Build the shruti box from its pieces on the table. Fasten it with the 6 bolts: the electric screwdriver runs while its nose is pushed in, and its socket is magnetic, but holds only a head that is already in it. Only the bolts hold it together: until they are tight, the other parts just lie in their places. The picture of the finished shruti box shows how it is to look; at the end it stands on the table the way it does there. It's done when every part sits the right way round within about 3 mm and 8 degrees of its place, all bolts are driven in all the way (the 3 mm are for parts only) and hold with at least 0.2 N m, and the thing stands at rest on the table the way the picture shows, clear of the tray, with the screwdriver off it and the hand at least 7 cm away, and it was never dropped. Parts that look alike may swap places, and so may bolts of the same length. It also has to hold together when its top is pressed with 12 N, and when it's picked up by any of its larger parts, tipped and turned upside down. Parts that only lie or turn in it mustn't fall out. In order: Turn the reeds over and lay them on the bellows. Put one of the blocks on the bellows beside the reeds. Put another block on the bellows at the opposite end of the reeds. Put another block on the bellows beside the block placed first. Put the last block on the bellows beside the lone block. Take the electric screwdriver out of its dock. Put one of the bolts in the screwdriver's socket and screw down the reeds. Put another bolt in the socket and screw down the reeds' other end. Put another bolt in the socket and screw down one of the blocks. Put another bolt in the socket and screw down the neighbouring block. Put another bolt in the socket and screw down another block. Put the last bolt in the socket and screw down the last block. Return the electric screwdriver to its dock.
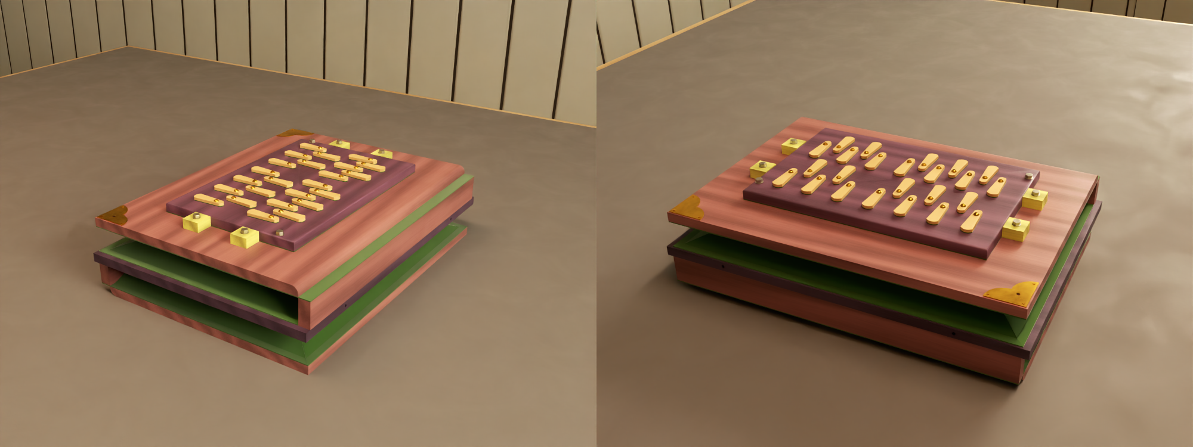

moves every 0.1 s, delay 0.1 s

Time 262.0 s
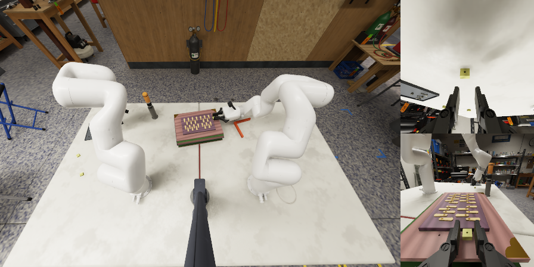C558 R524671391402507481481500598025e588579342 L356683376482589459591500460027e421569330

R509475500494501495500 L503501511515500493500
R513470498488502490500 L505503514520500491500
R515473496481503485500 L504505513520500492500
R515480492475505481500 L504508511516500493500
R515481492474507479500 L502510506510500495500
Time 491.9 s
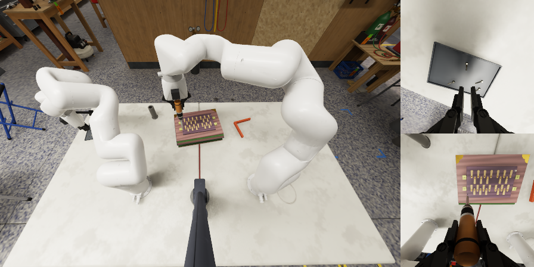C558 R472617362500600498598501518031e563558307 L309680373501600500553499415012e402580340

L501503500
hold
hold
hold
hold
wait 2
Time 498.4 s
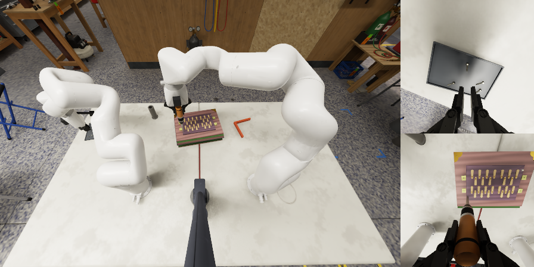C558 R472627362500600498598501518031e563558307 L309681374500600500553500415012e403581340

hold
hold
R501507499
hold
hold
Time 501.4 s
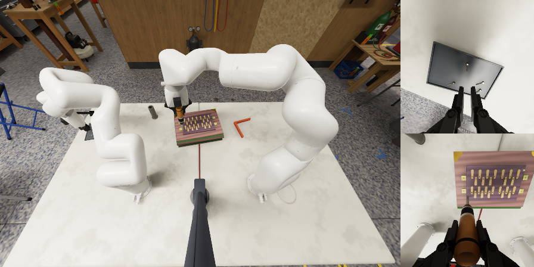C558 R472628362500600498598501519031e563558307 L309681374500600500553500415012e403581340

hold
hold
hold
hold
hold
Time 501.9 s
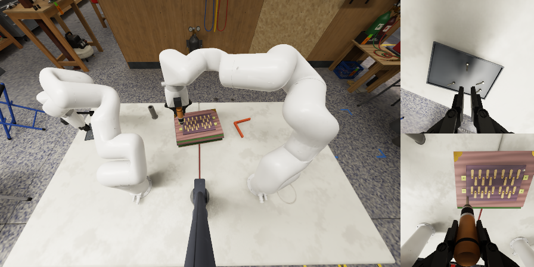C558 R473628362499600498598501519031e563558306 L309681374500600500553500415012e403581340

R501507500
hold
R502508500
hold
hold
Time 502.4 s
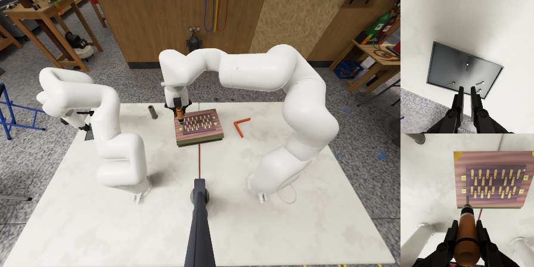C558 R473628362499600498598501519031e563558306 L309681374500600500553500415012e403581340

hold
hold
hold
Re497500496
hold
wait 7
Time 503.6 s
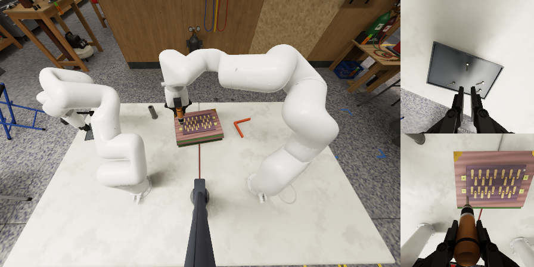C558 R473628362499600498598501518031e563558305 L309681374500600500553500415012e403581340

hold
hold
hold
hold
hold
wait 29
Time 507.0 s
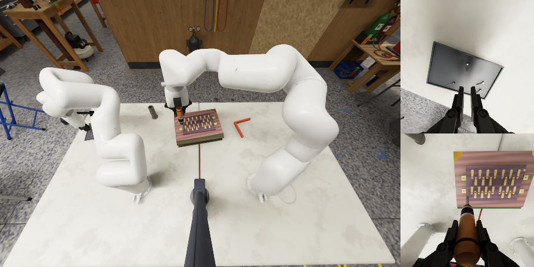C558 R473628362499600498598501518031e563558305 L309681374500600500553500415012e403581340

hold
hold
hold
hold
hold
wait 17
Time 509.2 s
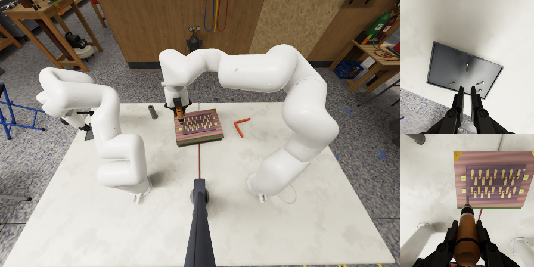C558 R473628362499600498598501518031e563558305 L309681374500600500553500415012e403581340

hold
hold
hold
hold
hold
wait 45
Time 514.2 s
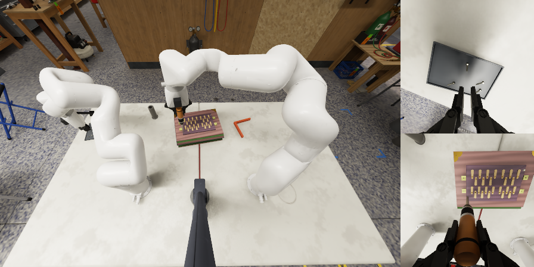C558 R473628362499600498598501518031e563558305 L309681374500600500553500415012e403581340

hold
hold
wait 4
R502506500 L501501501
R502503500 L505506503500502500500
R501498500 L509511506500504500500
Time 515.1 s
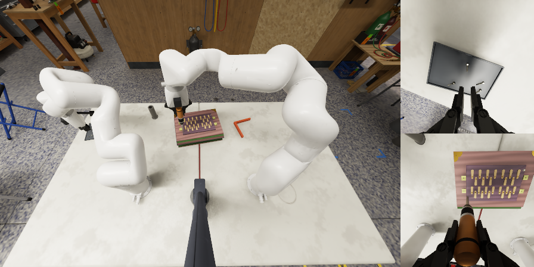C558 R473628362499600498598501518031e563558305 L309681374500600500553500415012e403581340

R501494500 L512515508500504500500
R502488501 L511514507500504500500
R506476503 L507512504
R511468507 L503507502
R520465511 L500505500
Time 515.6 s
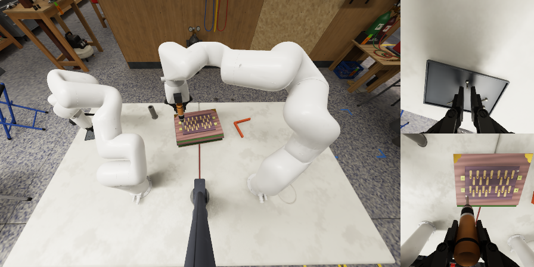C558 R474621363500600498598501519031e563558305 L314688377500600500547500412012e404582342

R526463515500500500500 L500505500
R529463517 L500505500
R531466518 L500504500
R530471517 L500502499
R528478515500500500500
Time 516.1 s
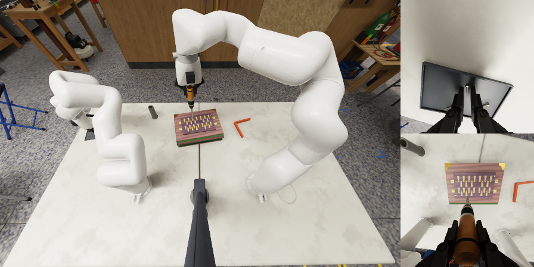C558 R489602371500600499598501519031e567556302 L314690377500600500547500412012e404583342

R520484512
R512490508
R506496503
R502499501
hold
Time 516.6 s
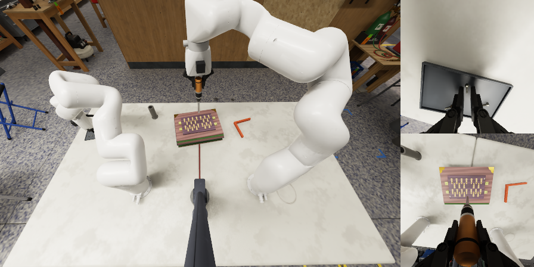C558 R497596376500600498598501519031e569556302 L314690377500600500547500412012e404583342

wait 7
L500501500
L500502500
hold
L500502500500500500494
L500502500500500500494
L500502500500500500494
hold
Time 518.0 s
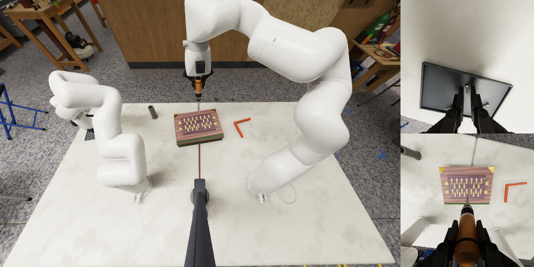C558 R497597376500600499598501519031e569556302 L314690377500600500547500412011e404583342

hold
L500499500
hold
L500502500
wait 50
L500501500
L500496500
L500489500
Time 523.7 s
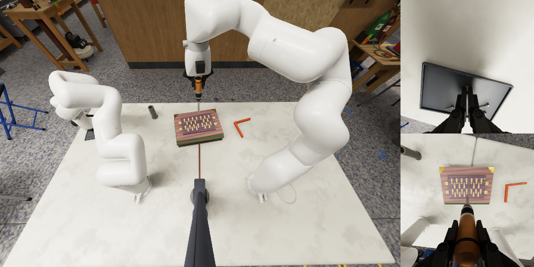C558 R497597376500600499598501519031e569556302 L314690377500600500547500412002e403583342

L503475500500501500500e508490494
L508465499499501498500
L521464501499503495500
L534471499498504492500
L546478501497506489500e514482484
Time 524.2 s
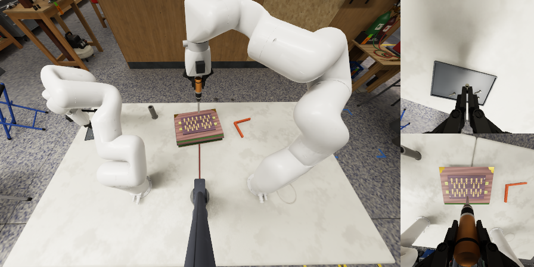C558 R497597376500600498598501519031e569556302 L318677377503600499545498411002e407577338

L548484500497506488500
L550487499497506487500
L551487500498506487500e509488485
L552486501498506487500
L553486501498507486500
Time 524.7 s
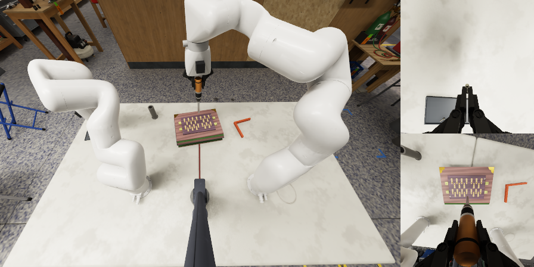C558 R497596376500600498598501519031e569556302 L344668377523597494534486407002e414568328

L551486501499506486500
L551488501499506487500e504492486
L551489501499506487500
L553489501499506486500
L552489501500506486500
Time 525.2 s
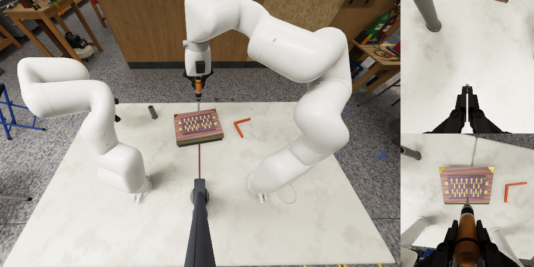C558 R497597376500600498598501519031e569556302 L372661377545589489519479404002e416562319

L553491501500506486500
L554492501500505486500e504496492
L553493500500505486500
L549494499501504487500
L551495499502504486500
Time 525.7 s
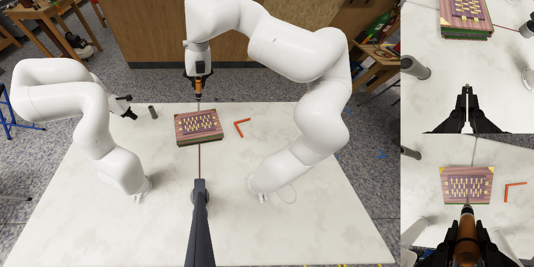C558 R497597376500600499598501519031e569556302 L401656378564575483503476403002e417559313

L552496500502504486500
L552497501502504486500
L552498501502504486500e509503505
L551500501502504486500
L552500501502503486500
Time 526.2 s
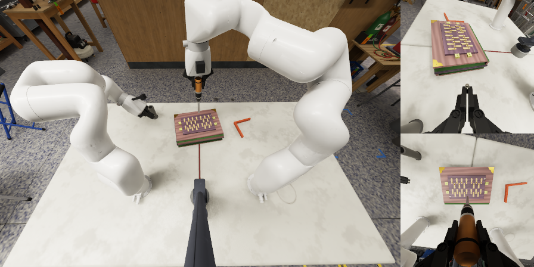C558 R497597376500600499598501519031e569556302 L429654378579558480489480403002e419559312

L550501501502502486500
L551502500502502486500
L551502500503502486500
R495499501 L552503501503502486500
R489499503 L551503501503501486500e516510514
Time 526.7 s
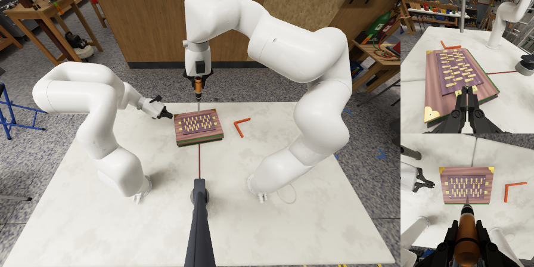C558 R497597376500600499598501519031e569556302 L457655378590536476479489403002e424561317

R482499504 L548503500503501487500
R479498506 L545502501503501487500
R483499504 L536502501502500490500
R490501502 L523502500501499494500
R495501501 L511500501501499496500
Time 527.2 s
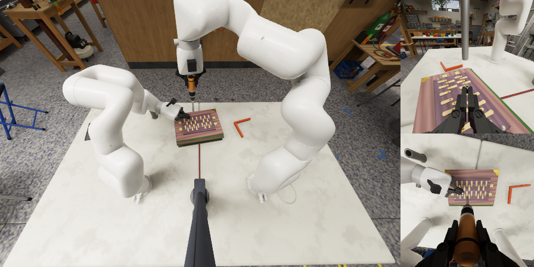C558 R488596378500600498598500519031e564559309 L482656378595516475475498403002e432567324

R498503500
L500500501
hold
hold
hold
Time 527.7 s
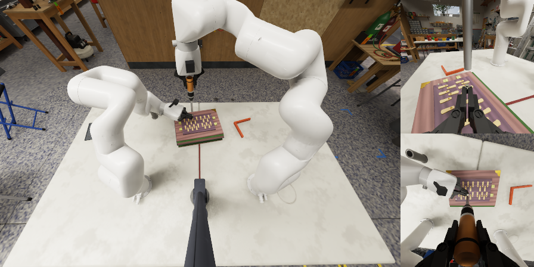C558 R487597378500600499598501519031e563559310 L485656378596513476475500403002e433568325

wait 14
R500500500
R500505500
R500510500
R500513500
R500513500
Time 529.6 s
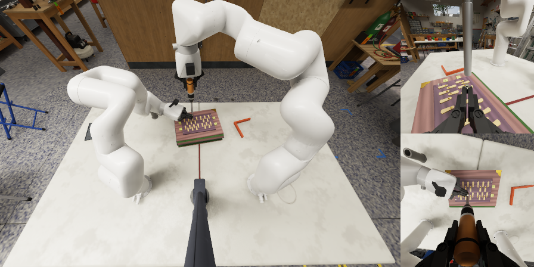C558 R487601378500600498598501519031e564559309 L485656378596513476475500403002e433568325

R500509500
R501504501
R500502501
R500503500
hold
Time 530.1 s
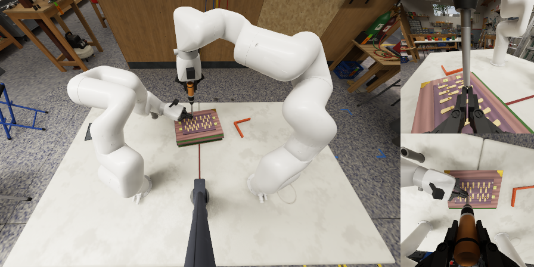C558 R487605378500600499598501519031e565558308 L485656378596513476475500403002e433568325

L500499500
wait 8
R500500500500502500500
R500500500500506500500
R500500500500515500500
R500500500500528500500
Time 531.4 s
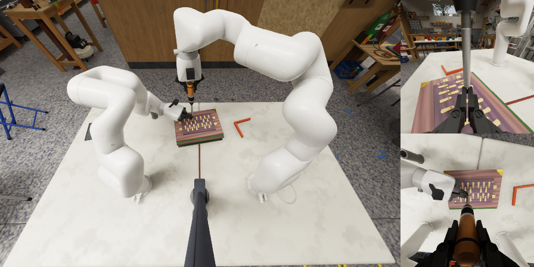C558 R487605378499600499599501515031e565558308 L485656378596513476475500403002e433568325

R500500499500537500500
R501500499500541500500
R501500499500542500500
R500500500500542500500
R500500500500542500500
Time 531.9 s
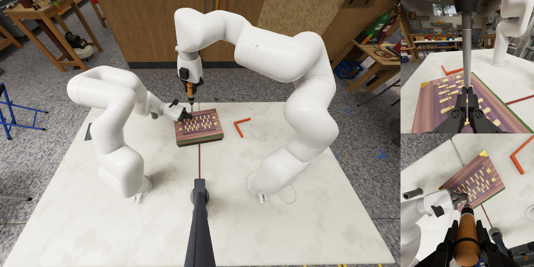C558 R488605378499600499586501449031e565558306 L485656378596513476475500403002e433568325

R500500499500543500500
R501500500500535501500
R500500500500518500500
hold
hold
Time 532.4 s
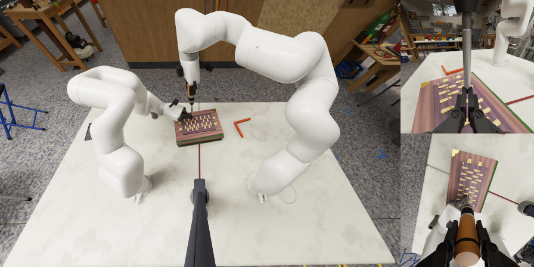C558 R488605378499600500539501408031e565557305 L485656378596513476475500403002e433568325

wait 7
R500499500
R500498500
hold
hold
hold
hold
hold
hold
R500498500
hold
hold
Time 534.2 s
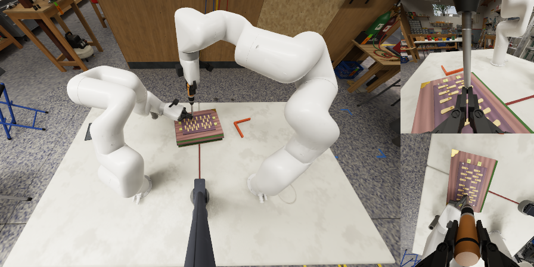C558 R488605378499600500539501408031e565558306 L485656378596513476475500403002e433568325

hold
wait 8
R500500500500496500500
R500501500500490500500
R500502500500479500500
R500501501500467500500
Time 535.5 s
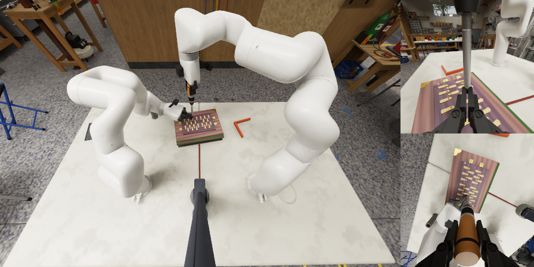C558 R488605378499600500549501413031e565558306 L485656378596513476475500403002e433568325

R500501501500460500500
R499501500500458500500
R499501500500457500500
R499501501500457500500
R500500500500458500500
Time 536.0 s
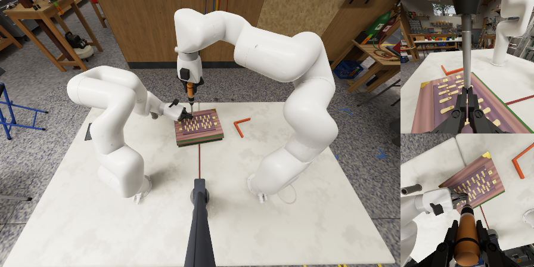C558 R487606378499600499596500471031e565558307 L485656378596513476475500403002e433568325

R500499500500459500500
R500499500500473500500
hold
hold
hold
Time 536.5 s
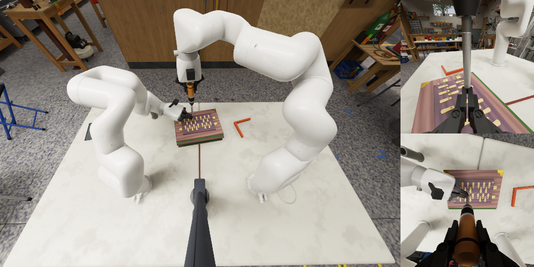C558 R487606378500600499598500519031e565558308 L485656378596513476475500403002e433568325

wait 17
L500500500500500500504
hold
L496499501
L489497503
R497498500 L478494506500500501500
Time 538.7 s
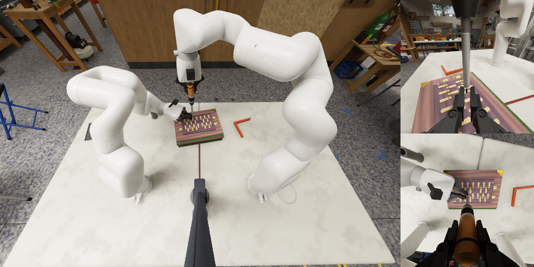C558 R487606378500600499598500518031e565558308 L484656378596513475475500403010e432568325

R494496501 L471492507498500501500
R484498501 L464492507492499505500e493499501
R473503503 L462496505483497510500
R465513503500499500500 L462498503476495514500
R465520504 L465501501472493516500
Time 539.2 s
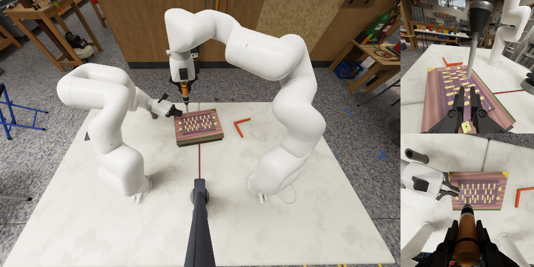C558 R478607379500600498598500519031e560561312 L466652382595519477480480404010e428567325

R468521503 L465501502470491517500
R475518502 L464502501470490517500
R485511502 L465503500471490517500
R493507501 L464502501471488518500e499498497
R499504501 L465502501471487517500
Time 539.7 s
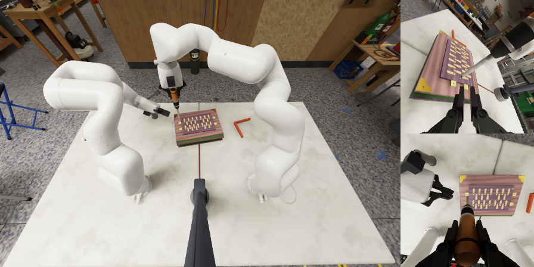C558 R465616380500600499598500519031e551568320 L446654382591536478511430429010e424564322

R501503500 L466502501472486517500
L465503501473484517500
L465501501474483516500
L466502500474482516500
L465502501474481516500e503501502
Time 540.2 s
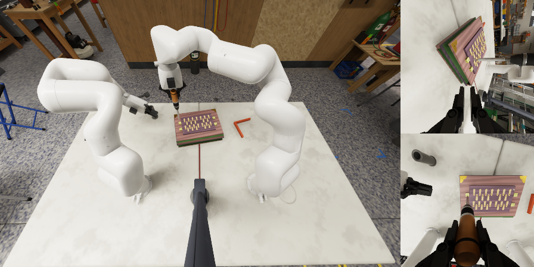C558 R466617380500600499598501519031e551568319 L427655382583552481549415481010e423563321

L466503501475480516500
L466503500476479515500
L464503500477478515500
L464504500478477515500e505505507
L464503501479476515500
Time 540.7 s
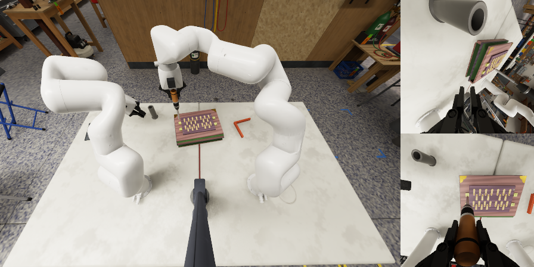C558 R466617380500600499598501519031e551568319 L408656382573567485566437541010e424564322

L464503501479475515500
L464505501479473514500
L466505501481473513500e506510512
L464505500483473513500
L464505501484472513500
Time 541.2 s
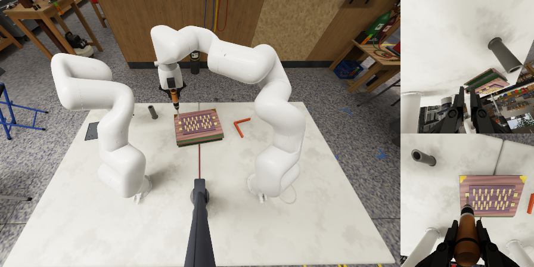C558 R466617380500600499598501519031e551568319 L388658383559580490545478587010e427568327

L464506501484471513500
L465506501485469513500e506515515
L466506501486469512500
L465506501488470512500
L464507501489468512500
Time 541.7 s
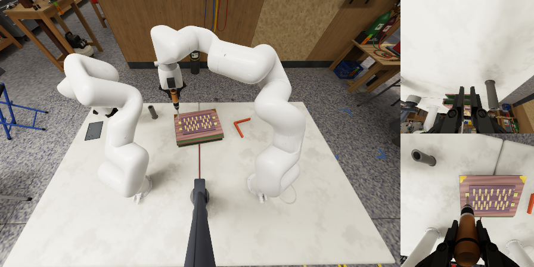C558 R466617380500600499598501519031e551568319 L369661383544590495491510599010e429575335

L465507501490468511500e501517515
L464506501491467510500
L465506501492467510500
L464507500493466510500
L465508501495466510500e498519513
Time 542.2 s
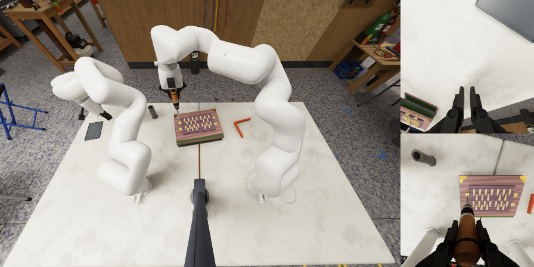C558 R466617380500600499598501519031e551568319 L350665384527596500433519572010e429583342

L463508500496465510500
L464508501497465509500
L465509500498466508500
L465509500499465508500e494519511
L465509501501465508500
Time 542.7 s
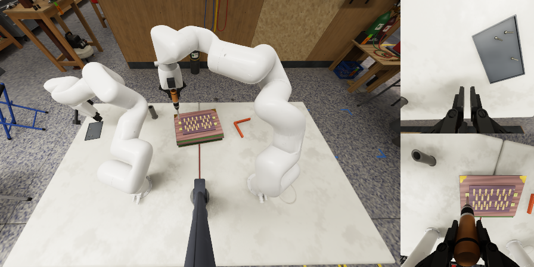C558 R466617380500600499598501519031e551568319 L330669384509599505401509514010e425592349

L465508501502465508500
L464508500503465508500
L466509501505465507500e491518508
L466508501506466506500
L465508500507466506500
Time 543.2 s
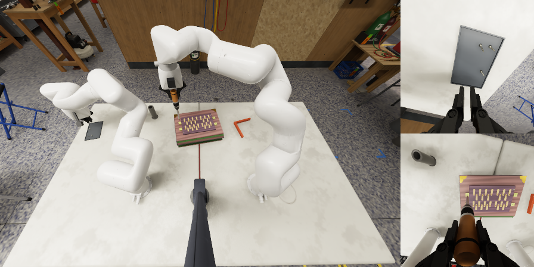C558 R466617380500600499598501519031e551568319 L311674385491599510413497450010e420602354

L467507500507469505500
L474506501507475504500e491513504
L482504500505483503500
L492504500503492502500
L497504501
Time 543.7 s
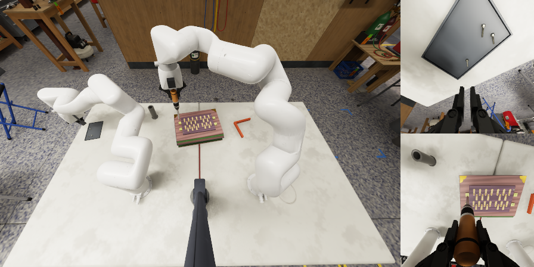C558 R466617380500600499598501519031e551568319 L297677385479597514445500417010e414609356

L500505500
hold
L500501500
L500501500500499500500
hold
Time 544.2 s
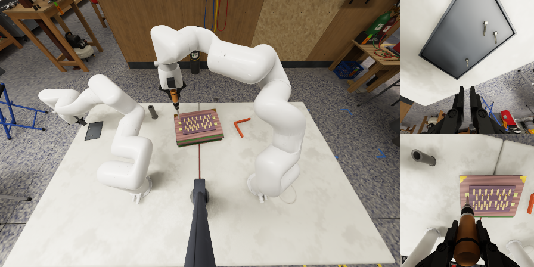C558 R466617380500600499598501519031e551568319 L297678385478597514445500416010e414609356

hold
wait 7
R500500499
R499502499
R499504499
R499504499
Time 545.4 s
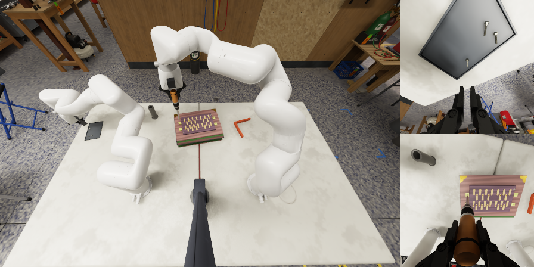C558 R465618380500600499598501519031e551568319 L297678385478597514446500416010e414610356

R499504499
R500503500
R500504500
R500504500
R500503500
